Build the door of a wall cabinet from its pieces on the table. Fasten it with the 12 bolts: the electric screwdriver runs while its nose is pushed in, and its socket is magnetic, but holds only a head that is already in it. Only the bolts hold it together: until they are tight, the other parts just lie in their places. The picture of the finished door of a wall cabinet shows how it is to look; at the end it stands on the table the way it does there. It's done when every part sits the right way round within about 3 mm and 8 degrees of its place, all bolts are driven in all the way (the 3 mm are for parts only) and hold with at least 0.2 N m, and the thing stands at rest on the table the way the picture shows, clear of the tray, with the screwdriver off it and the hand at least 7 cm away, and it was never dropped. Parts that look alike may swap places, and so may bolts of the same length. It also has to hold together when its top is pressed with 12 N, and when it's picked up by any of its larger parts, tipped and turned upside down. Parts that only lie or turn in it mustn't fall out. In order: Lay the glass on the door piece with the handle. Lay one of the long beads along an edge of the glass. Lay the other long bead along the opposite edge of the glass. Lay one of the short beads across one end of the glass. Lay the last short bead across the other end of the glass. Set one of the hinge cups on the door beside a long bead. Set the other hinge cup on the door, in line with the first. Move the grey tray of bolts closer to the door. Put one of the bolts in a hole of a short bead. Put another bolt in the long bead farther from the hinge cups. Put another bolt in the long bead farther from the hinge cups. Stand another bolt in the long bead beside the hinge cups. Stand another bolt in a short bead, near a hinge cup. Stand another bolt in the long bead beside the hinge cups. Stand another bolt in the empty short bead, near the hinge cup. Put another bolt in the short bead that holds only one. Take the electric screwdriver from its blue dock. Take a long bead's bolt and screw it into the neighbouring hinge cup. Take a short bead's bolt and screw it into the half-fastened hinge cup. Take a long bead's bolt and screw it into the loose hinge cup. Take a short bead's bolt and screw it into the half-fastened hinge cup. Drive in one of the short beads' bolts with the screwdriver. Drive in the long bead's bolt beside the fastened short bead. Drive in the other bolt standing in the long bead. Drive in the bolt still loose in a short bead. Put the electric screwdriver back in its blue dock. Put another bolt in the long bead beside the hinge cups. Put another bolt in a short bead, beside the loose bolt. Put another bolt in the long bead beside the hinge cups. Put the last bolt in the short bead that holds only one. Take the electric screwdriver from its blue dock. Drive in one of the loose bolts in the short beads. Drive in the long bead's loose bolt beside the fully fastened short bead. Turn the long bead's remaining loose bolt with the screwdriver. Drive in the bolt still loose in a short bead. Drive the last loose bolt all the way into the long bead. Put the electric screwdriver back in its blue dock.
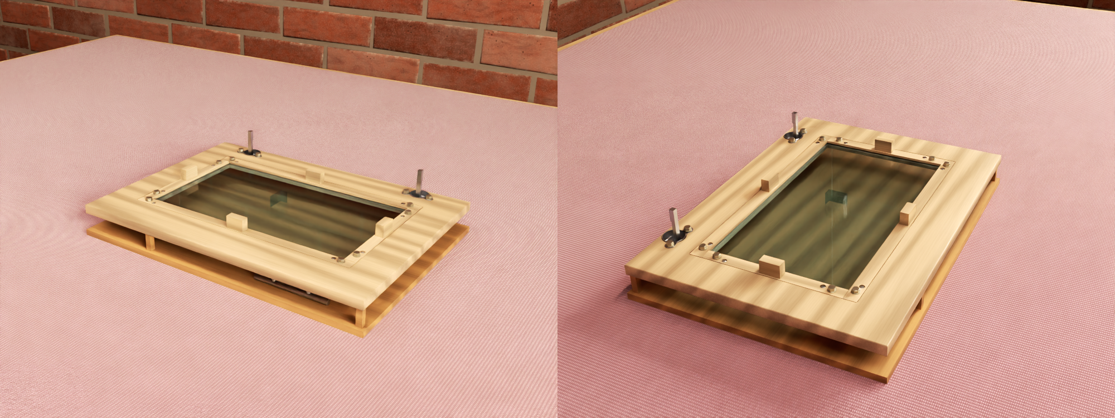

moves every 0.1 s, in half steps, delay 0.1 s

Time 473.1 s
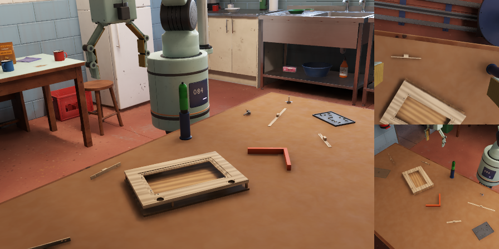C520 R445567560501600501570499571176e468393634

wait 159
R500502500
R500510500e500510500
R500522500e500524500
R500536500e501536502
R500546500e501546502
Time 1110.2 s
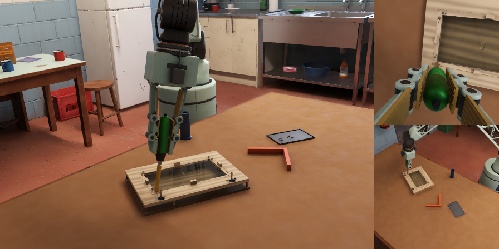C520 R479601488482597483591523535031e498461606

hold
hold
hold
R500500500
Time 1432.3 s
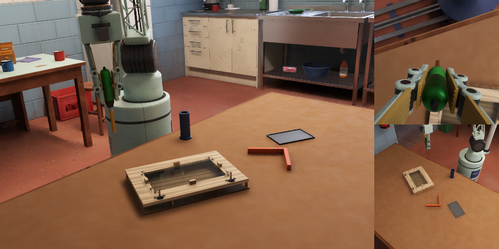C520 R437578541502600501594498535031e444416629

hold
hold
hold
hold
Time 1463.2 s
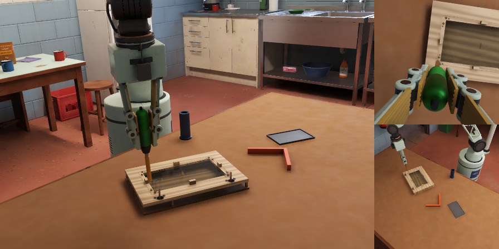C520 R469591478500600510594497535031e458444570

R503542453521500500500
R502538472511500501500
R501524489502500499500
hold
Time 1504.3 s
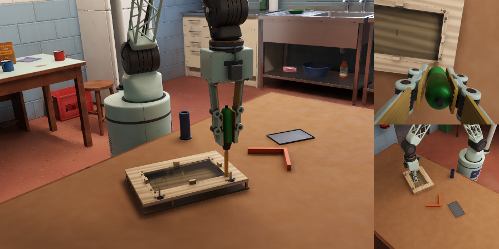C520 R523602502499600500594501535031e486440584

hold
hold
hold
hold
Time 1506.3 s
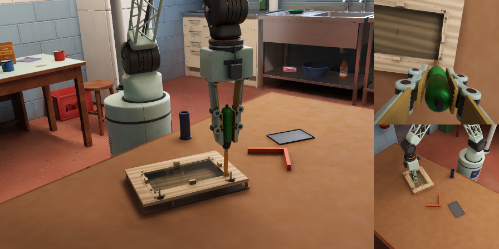C520 R523601502500600500594500535031e486439584

R500502500
R502504501
hold
hold
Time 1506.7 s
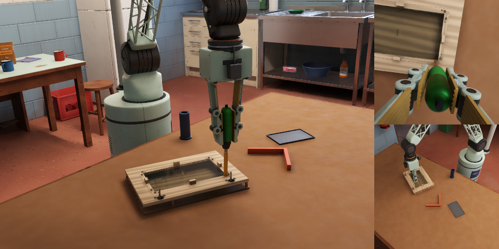C520 R523601502500600500594500535031e486439584

R501504502
hold
R500506500
hold
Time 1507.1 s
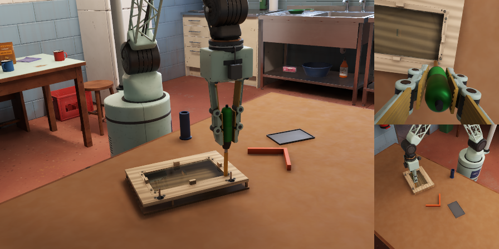C520 R524601502500600499594501535031e486439584

hold
hold
R502506499
R501506498
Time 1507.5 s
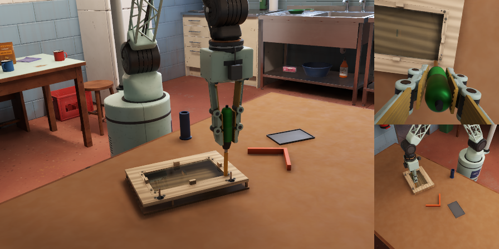C520 R523602502499600500594501535031e486440584

hold
hold
hold
hold
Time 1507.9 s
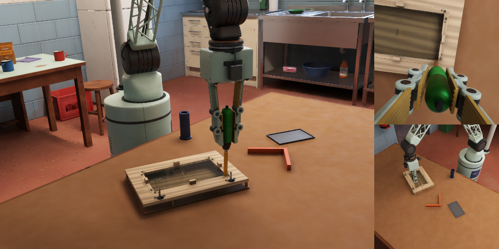C520 R524602502500600500594500535031e486440584

R499506498
hold
R500506500
hold
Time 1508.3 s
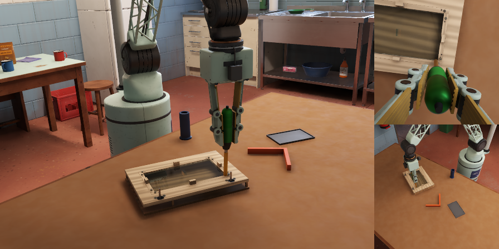C520 R524602501500600500594500535031e486440583

hold
hold
hold
hold
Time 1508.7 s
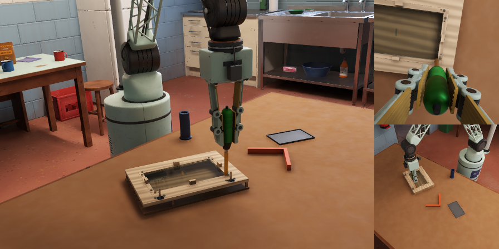C520 R524602501500600500594500535031e486440584

hold
hold
hold
hold
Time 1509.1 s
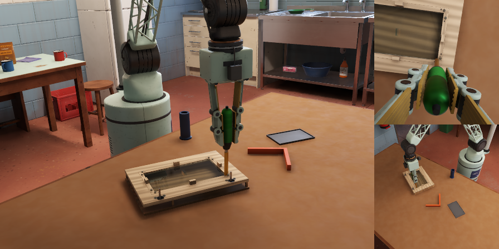C520 R524602502500600500594500535031e486440584

hold
hold
hold
hold
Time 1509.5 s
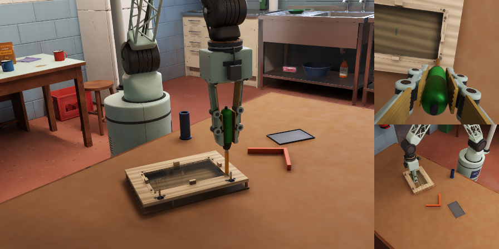C520 R524602501501600500594500535031e486440584

hold
hold
hold
hold
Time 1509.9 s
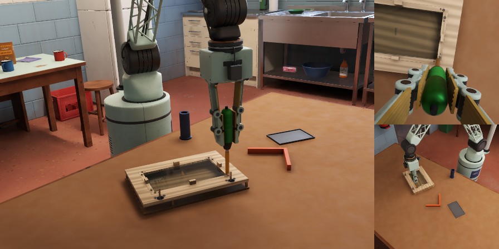C520 R524602501501600500594500535031e486440584

hold
hold
R498508501
R498510501
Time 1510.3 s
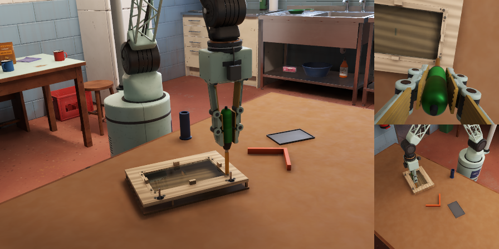C520 R524602501501600500594499535030e486440584

hold
hold
R500510500
R500508500
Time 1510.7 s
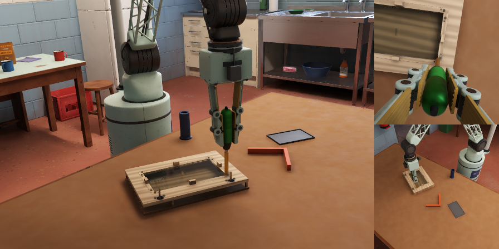C520 R524602501501600500594499535031e486440583

hold
hold
hold
hold
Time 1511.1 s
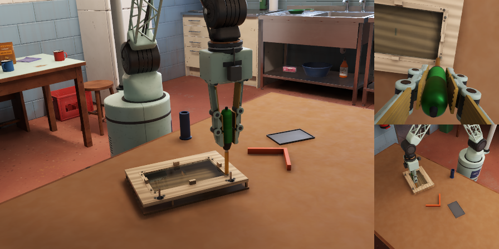C520 R524602501500600500594500535031e486440583

hold
hold
hold
hold
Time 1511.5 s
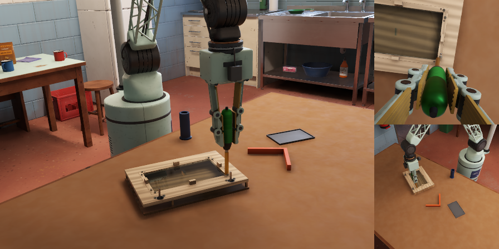C520 R524602501501600500594500535031e486440583

hold
hold
hold
hold
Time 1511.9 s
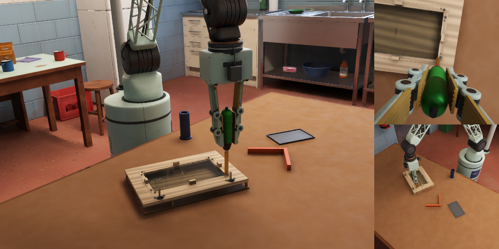C520 R524602501501600500594499535031e486440583

hold
hold
hold
hold
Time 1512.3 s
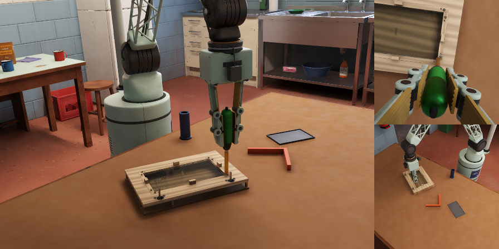C520 R524602501501600499594500535031e486440583

hold
hold
hold
hold
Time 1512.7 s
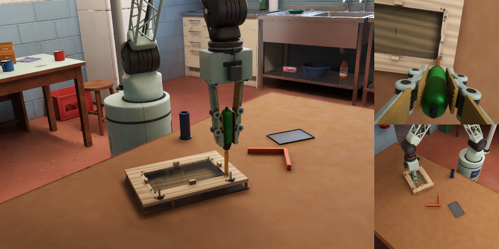C520 R524602501500600499594500535031e486440583

hold
R499504502
R497500505
R497498505
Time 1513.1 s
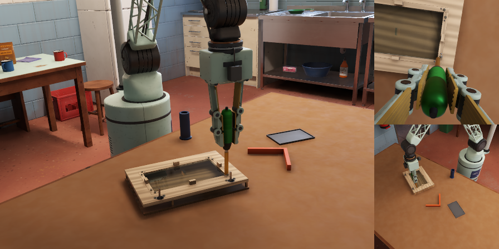C520 R524602501500600499594500535031e486440584

R501500502
R504502499
R505502496
R503502497
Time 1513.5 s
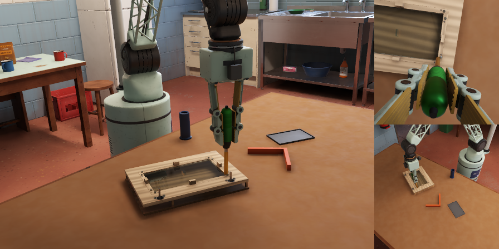C520 R524602502500600500594500535031e486440584

R499502496
R496502495
R494502495
hold
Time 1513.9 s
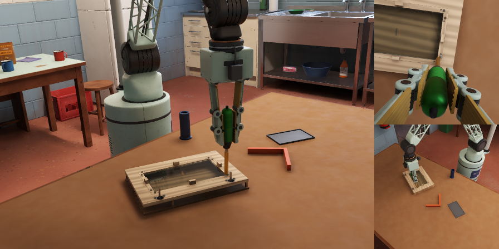C520 R524602501500600500594500535031e486440583

R497502503
R499504504
R503504503
R504506501
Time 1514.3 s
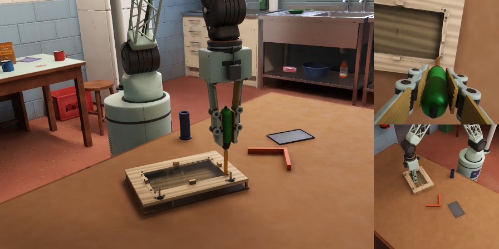C520 R523602501500600499594500535031e486439584

hold
hold
hold
hold
